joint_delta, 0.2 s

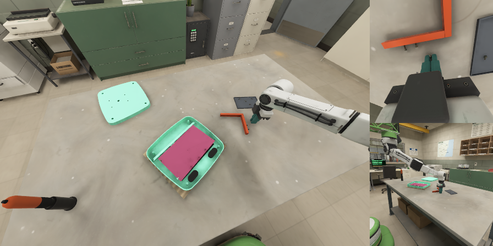R joints 78 69 -107 87 70 -72 -54, 763 -338 773, 1 2 -100, 93 -36 0, 6. Torso joints 452. Base. Head -20 56. Camera 509 171 1361, 52 -19 -83, -34 -94 0

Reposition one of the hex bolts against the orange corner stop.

R500499501499499500504515 B500500500
